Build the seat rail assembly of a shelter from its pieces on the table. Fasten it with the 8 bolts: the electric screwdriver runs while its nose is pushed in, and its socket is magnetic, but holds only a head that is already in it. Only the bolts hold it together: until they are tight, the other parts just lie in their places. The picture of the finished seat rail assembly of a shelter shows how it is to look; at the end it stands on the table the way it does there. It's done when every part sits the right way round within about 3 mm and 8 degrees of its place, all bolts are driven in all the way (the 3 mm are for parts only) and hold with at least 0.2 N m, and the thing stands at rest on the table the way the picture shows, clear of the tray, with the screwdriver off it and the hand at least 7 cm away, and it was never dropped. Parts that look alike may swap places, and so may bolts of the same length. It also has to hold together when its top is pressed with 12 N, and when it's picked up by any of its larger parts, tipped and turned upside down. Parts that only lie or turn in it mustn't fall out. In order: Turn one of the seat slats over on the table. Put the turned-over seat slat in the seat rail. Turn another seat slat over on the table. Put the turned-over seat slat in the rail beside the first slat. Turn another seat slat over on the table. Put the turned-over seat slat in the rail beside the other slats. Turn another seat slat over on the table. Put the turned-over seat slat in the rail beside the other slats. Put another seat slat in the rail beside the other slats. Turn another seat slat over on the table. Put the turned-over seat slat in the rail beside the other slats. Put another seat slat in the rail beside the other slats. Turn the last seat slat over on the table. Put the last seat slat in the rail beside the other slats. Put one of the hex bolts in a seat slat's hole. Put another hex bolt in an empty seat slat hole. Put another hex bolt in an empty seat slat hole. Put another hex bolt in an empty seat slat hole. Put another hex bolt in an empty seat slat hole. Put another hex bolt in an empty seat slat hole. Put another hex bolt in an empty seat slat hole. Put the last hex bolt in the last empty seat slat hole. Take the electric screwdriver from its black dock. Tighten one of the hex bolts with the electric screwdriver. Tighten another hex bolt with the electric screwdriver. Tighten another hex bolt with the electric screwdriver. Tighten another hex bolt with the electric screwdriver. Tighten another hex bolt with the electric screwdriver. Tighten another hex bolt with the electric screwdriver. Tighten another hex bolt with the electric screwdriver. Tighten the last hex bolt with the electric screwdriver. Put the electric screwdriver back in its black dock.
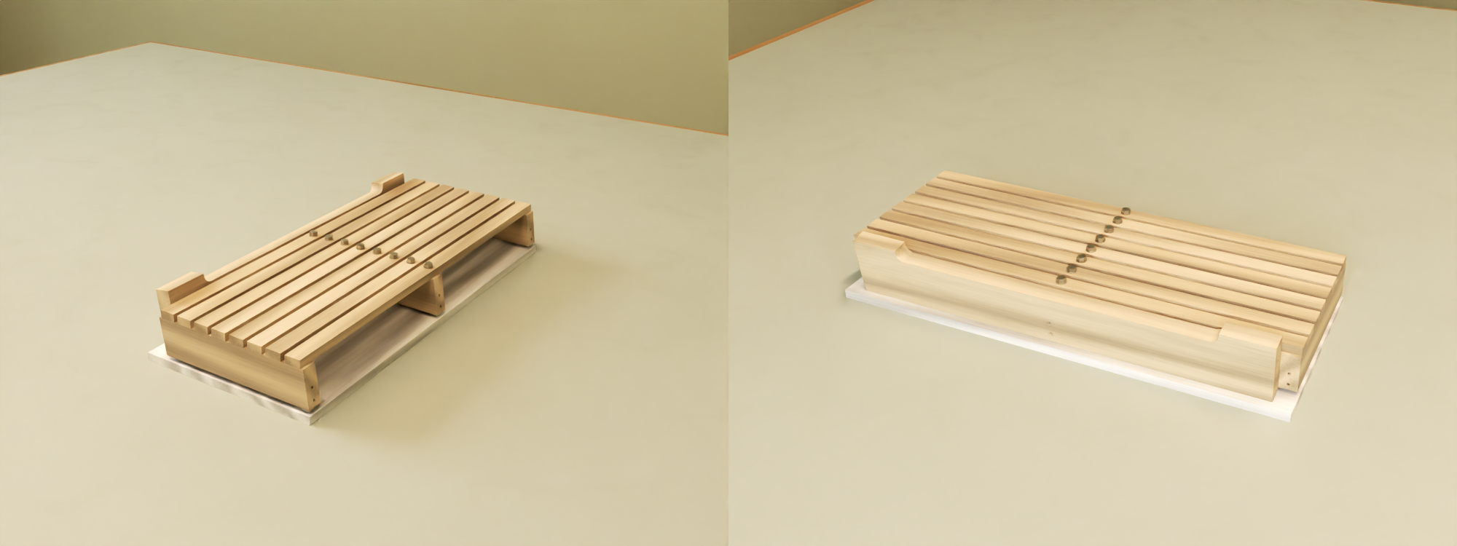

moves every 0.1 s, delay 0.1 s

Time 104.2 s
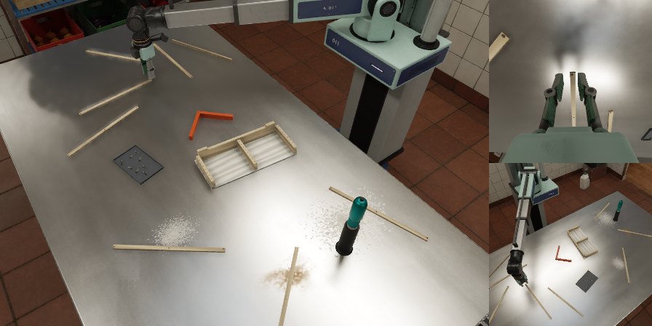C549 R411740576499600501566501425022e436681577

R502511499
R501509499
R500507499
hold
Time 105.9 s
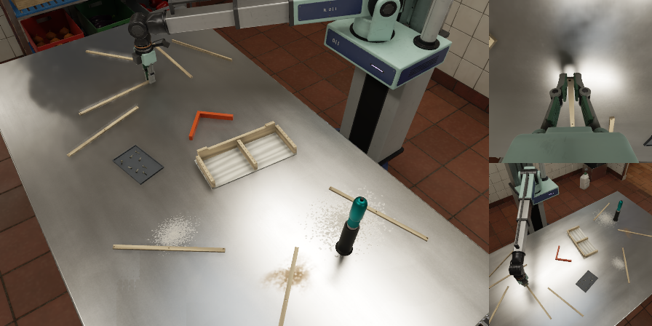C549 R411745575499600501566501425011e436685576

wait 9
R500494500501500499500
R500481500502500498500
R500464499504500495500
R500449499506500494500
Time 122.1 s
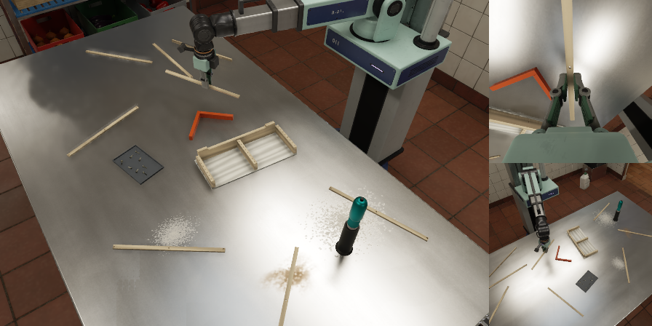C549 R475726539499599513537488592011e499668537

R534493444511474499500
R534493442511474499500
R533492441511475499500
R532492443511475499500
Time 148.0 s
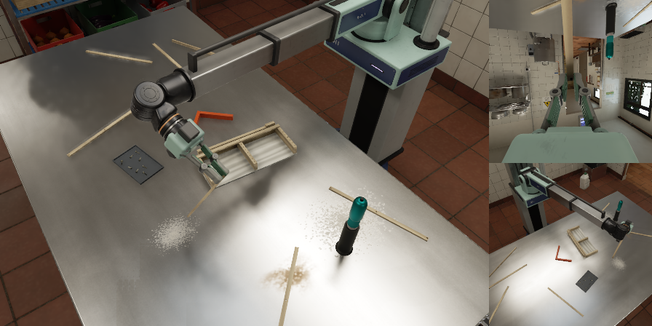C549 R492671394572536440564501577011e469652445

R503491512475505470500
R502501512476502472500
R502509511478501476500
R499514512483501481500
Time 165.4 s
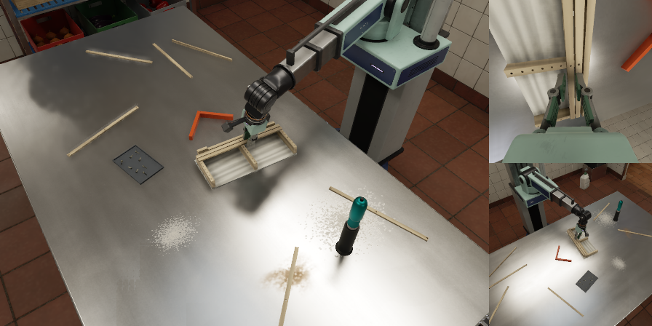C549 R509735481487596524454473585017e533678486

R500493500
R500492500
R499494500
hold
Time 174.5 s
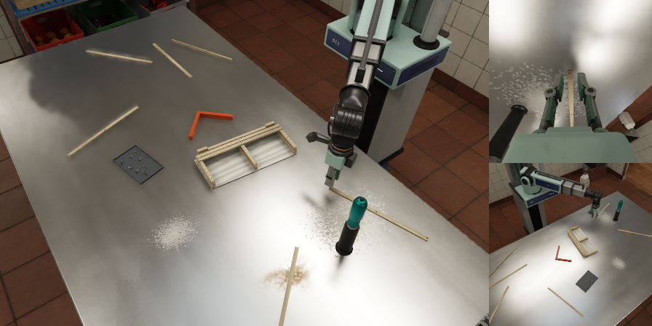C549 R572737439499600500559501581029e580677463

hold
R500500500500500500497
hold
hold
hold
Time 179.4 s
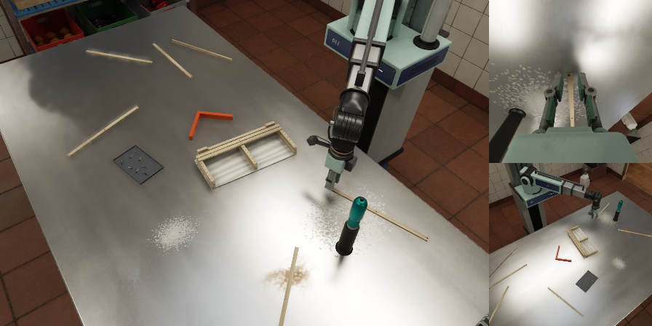C549 R573741439499600500560501580026e580681463

R500509501
R499508501
R499506500
R500504500
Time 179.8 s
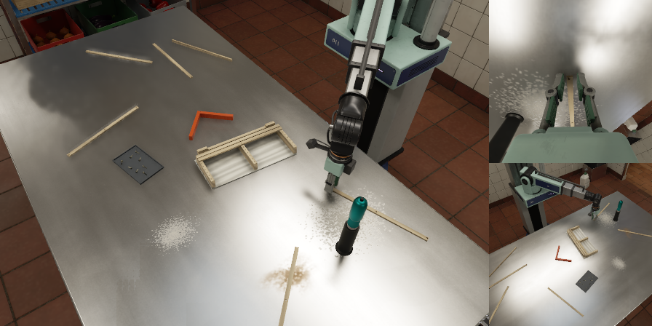C549 R573744439499600500560501580023e580683463

hold
hold
R500501500500500500487
hold
hold
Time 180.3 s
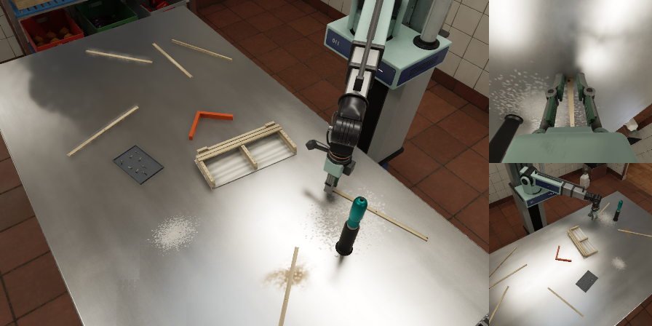C549 R573745439499600500560501580023e580684463

hold
hold
hold
R500500500500500500497
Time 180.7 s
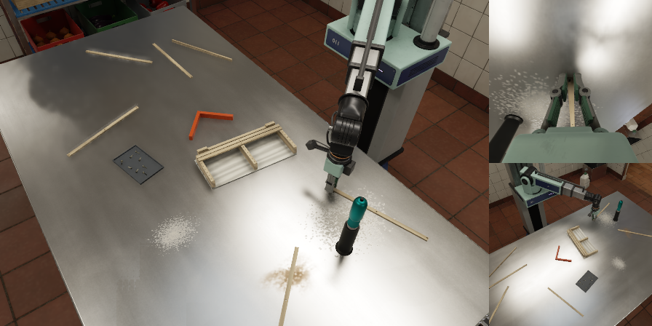C549 R573745439499600500560501580011e580684463

R500500500500500500507
hold
hold
hold
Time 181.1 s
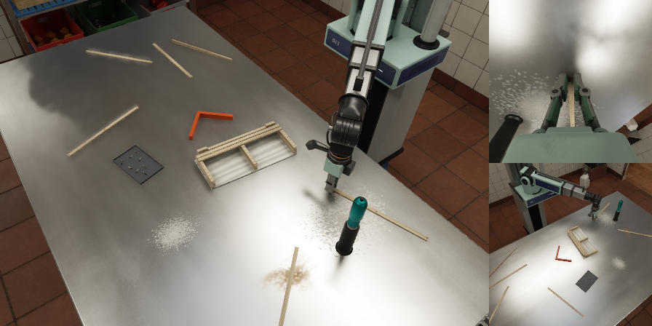C549 R573745439499600500560501580011e580684463

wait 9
R500495499501500501500
R500483499503500504500
R501466498506500508500
R502450498509500512500
R502440498511499515500
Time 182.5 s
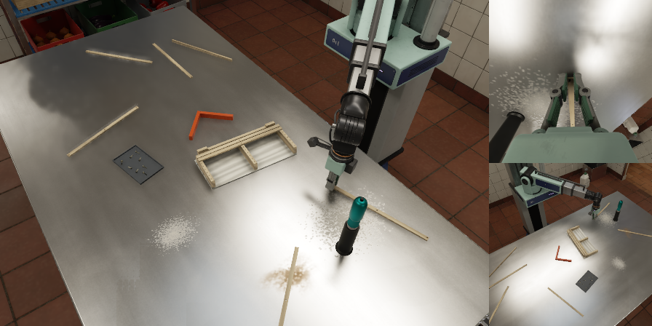C549 R573738439493600504560501580011e584676460

R500434498513497518500
R496432498515495520500
R493430499516493522500
R490430501516492524500
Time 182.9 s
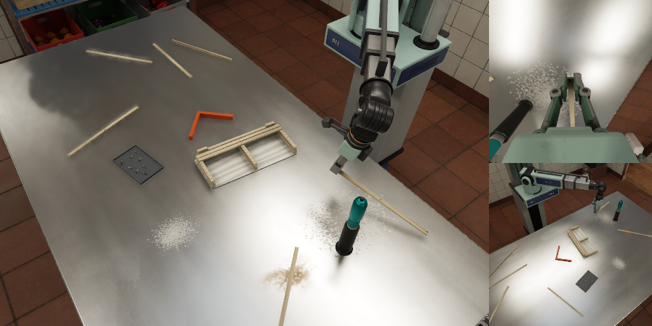C549 R573719438476596516557501582011e591664454

R490431503516490527500
R489433504516488529500
R487435504517487531500
R484438505516486534500
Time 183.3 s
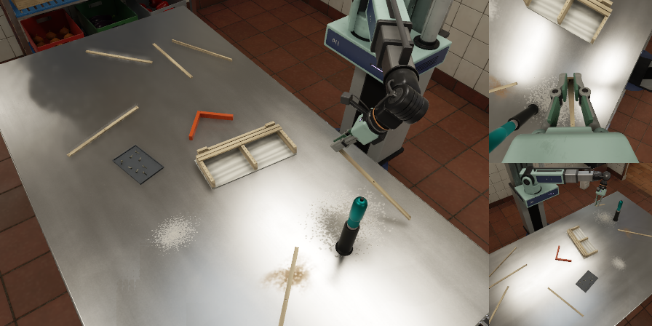C549 R569693439443577528545501589011e605650448

R481443506516487536500
R479451507515489537500
R477462507514492538500
R476475507513494538500
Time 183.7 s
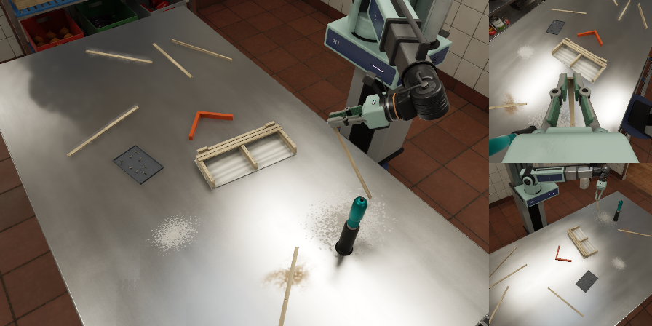C549 R562674441414543529532501595011e612653450

R476487507512497538500
R476497506512498536500
R478506505511499533500
R485511504509499526500
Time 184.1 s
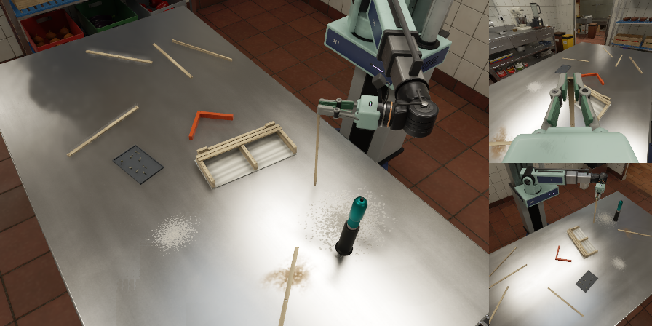C549 R554670443404498528528500596011e609672453

R496514501505500517500
R508514498
R519513494499500499500
R525512493498500493500
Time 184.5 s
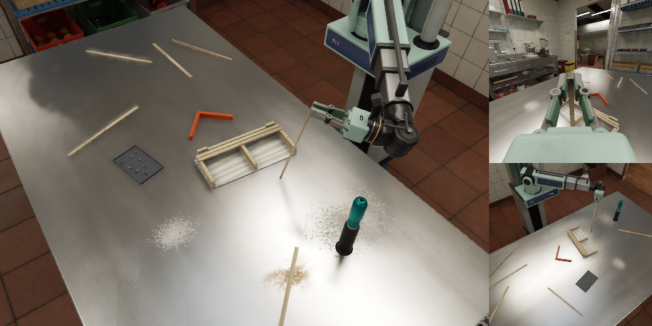C549 R553674444406478527528500596011e609683453

R528512492497500489500
R529512491496500486500
R532512490495500483500
R538514488494500478500
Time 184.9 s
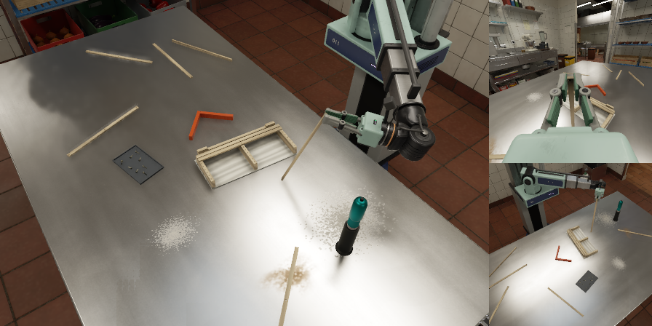C549 R561677441405488527528500596012e616681451

R546519486492500472500
R551525484490500467500
R551530485489500464500
R547533486489501462500
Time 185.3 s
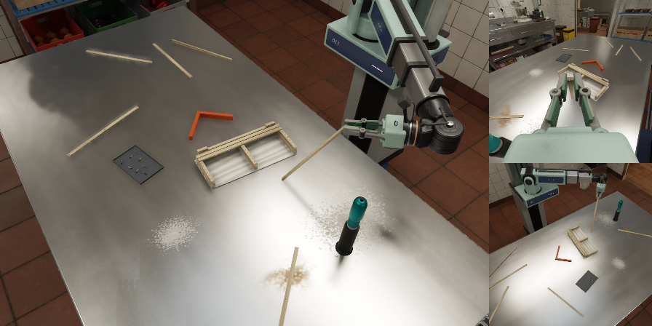C549 R576683437405518527527500596012e628671447

R542535488489500461500
R537537489488500460500
R534541490488500460500
R532546491488500460500
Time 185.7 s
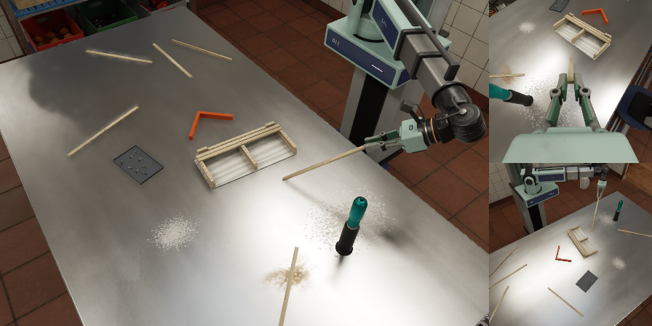C549 R592696432427565521528501596012e631660446

R530551491488500460500
R528555492488500460500
R524560493488501462500
R520563493489501466500
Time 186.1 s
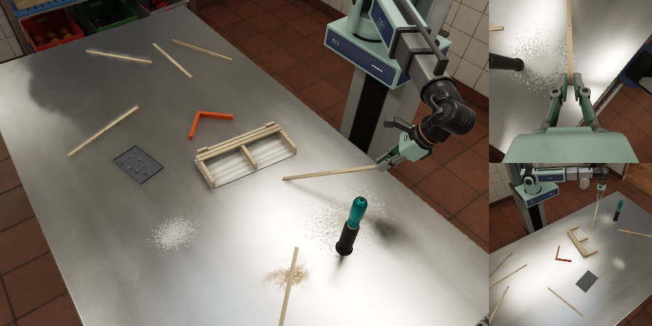C549 R602711429458590512528500596012e624661448

R516563493491501473500
R512558494493500479500
R508551496495500486500
R504541498497500491500
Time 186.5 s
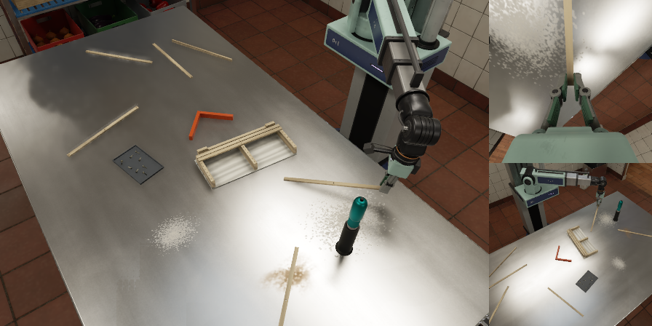C549 R608734427493600501529501596011e612677451

R502530500498500495500
R501519501
R500510502
R500504501
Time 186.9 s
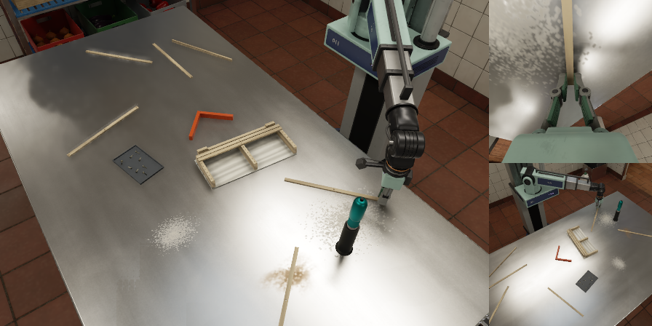C549 R609744427499600499529501596011e611684452

hold
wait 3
R499501500501500500514
R499501500501500500513
hold
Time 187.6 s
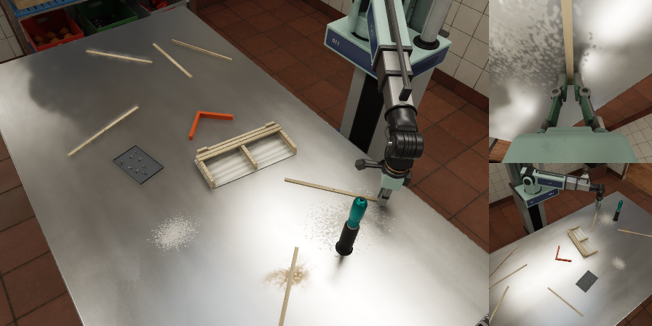C549 R609745427499600499529501596016e610684452

R500501501500500500500
R499499501
R496493502
R489488503
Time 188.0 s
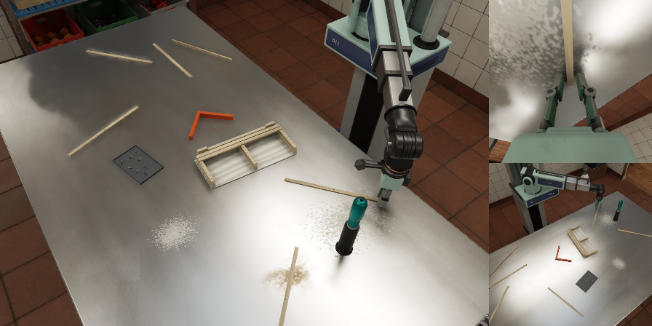C549 R609744427499600499529501596024e610684452

R475488509
R461493513500500500505
R451498515
R448500515
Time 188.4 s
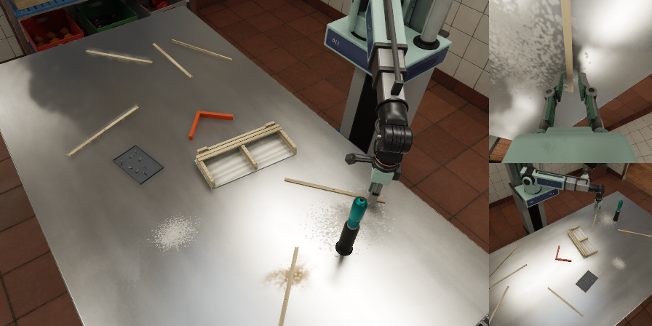C549 R597741431500600499529501596029e601681456

R452501514500500500497
R460501512
R471501509
R480500506
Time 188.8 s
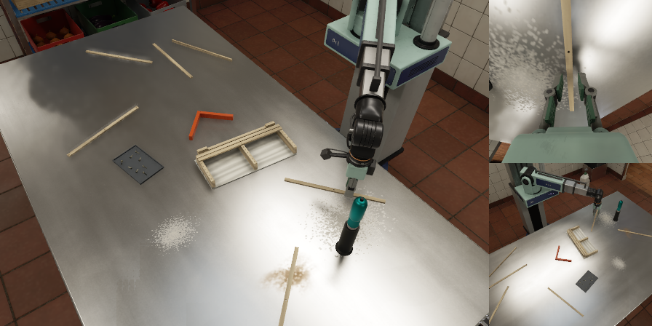C549 R583741435500600499529501596026e588681459

R489500503
hold
hold
hold
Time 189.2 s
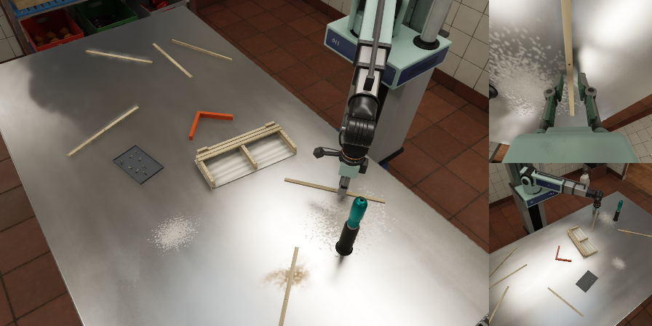C549 R580741436500600499529501596026e586681460

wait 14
R500501500500500500503
R500503499500500500503
R501505499500500500497
R501506499
R501506499
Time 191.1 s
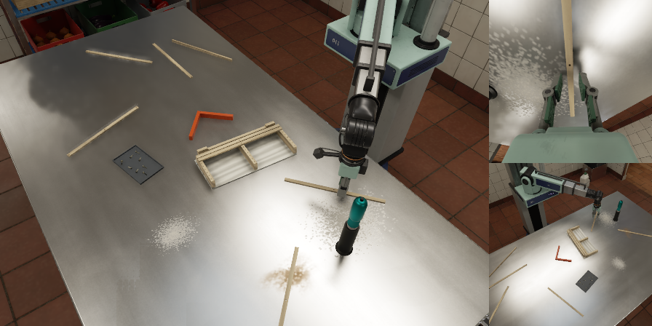C549 R580742435500600499529501596028e586682460

R500505500
R500504500
R500503500
R500503500
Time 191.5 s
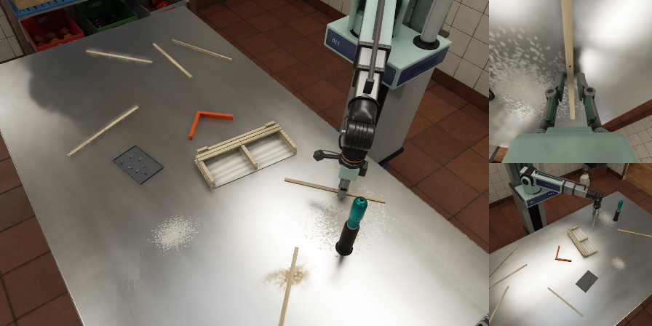C549 R581744435500600499529501596023e586684460

R500502500500500500485
hold
hold
hold
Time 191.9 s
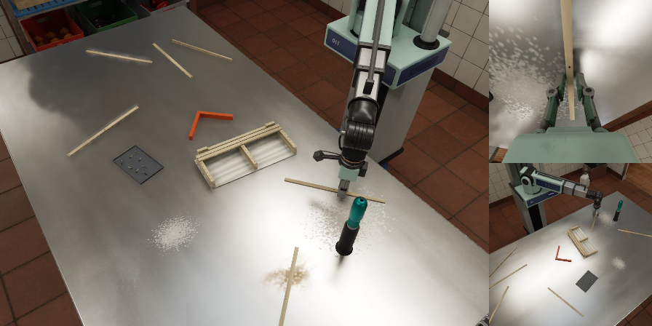C549 R581745435500600499529501596011e586684460

hold
R500501500500500500496
R500501500500500500504
hold
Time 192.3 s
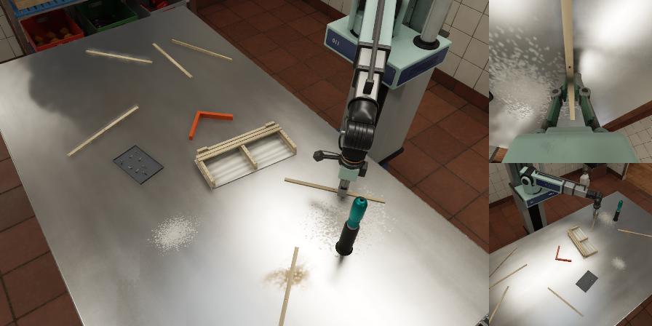C549 R581745435500600499529501596011e586684460

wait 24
R500499500
R500492500
R498481501
R491467504
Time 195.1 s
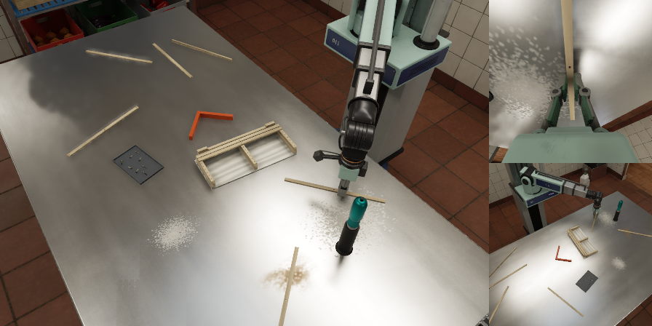C549 R581744435500600500528501596011e586684460

R483457509500501500500
R476460512499508501500
R474470513498516501500
R474482512497526502500
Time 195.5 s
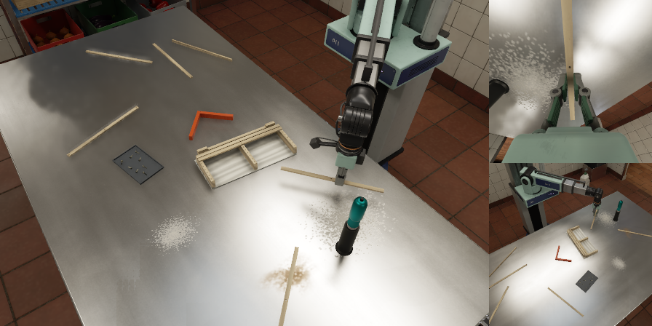C549 R575730438499600499533502594011e581671464

R474489510496532503500
R471492511495536504500
R465494513496537504500
R459496517496538504500
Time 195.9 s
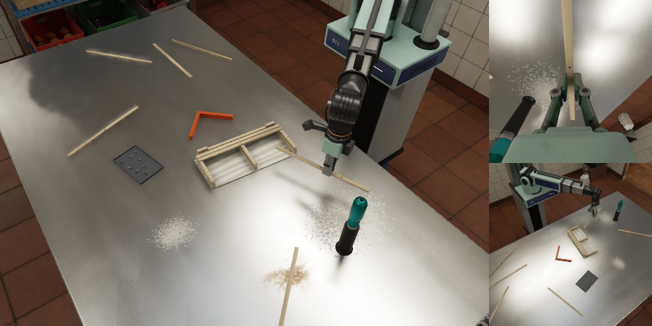C549 R565726442495600495565507576011e575668469

R456496520497538505500
R455498522497538506500
R456499522498538506500
R455498521498538506500
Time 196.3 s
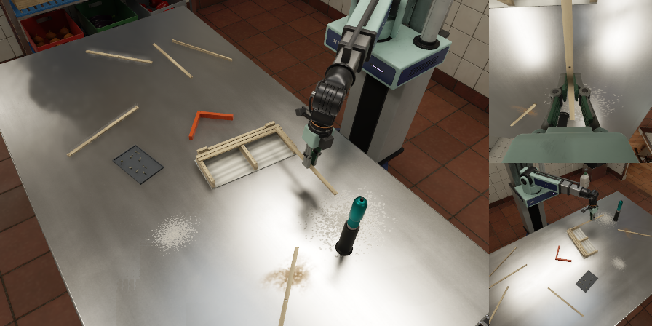C549 R552725447488599494588513545011e569668474

R455496520499538506500
R456494521500538506500
R457494521501538506500
R457496521501538506500
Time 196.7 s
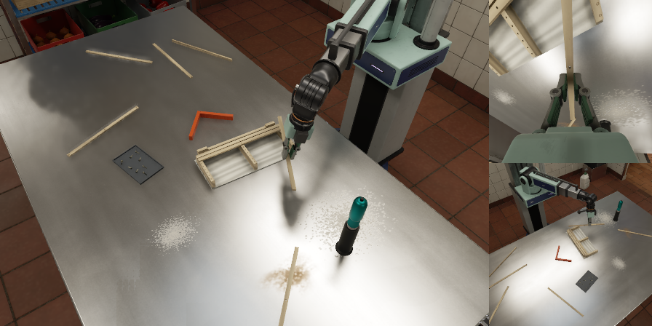C549 R535724455480598500598520496011e557667477

R455497520502537506500
R454497519503537506500
R454497519503538506500
R456497518504538506500
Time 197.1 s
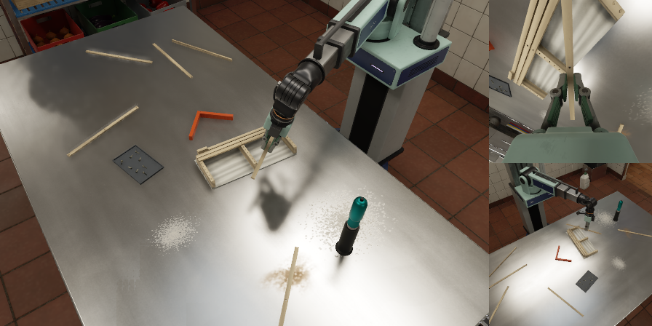C549 R519723462476596512585527456011e545667476

R460498518504538505500
R466501516504536504500
R471505514504533503500
R476514511503523502500
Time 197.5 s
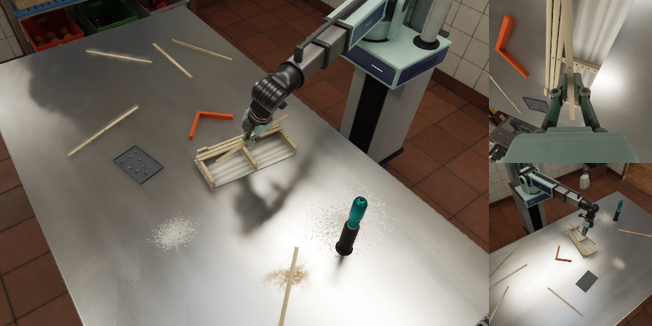C549 R506722468479594526557533425011e532668473

R480523509
R487526506501504501500
R494523503
R498514501
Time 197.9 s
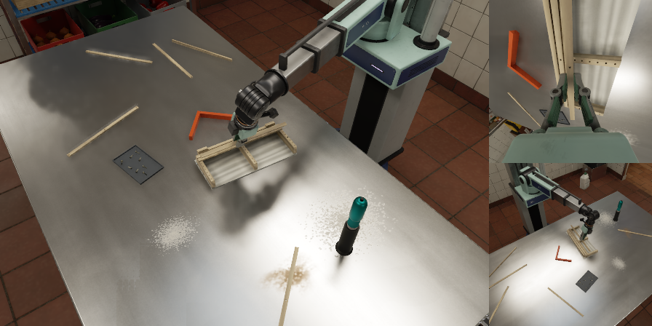C549 R500728471483593531544536418011e526674473

hold
hold
hold
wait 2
R500500500
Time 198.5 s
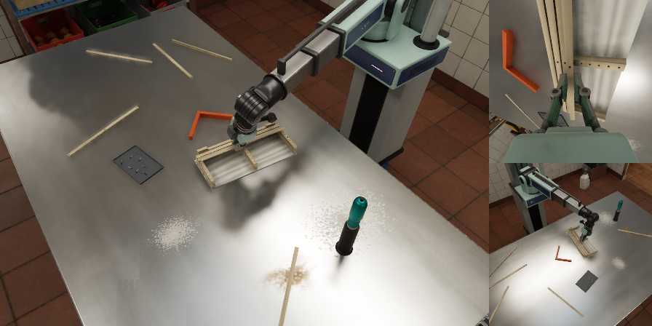C549 R499732471482593531544536418011e526677473

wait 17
R500502500
R500504499501500500500
R500505499
R500506499
R500505500
